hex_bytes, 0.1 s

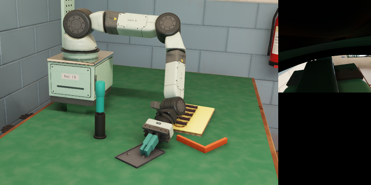R 41 529 1025, -46 41 -79, 87 0 -50, 5. Camera 552, 1 31 95, 100 -4 0

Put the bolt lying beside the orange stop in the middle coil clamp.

800800800800800800F98
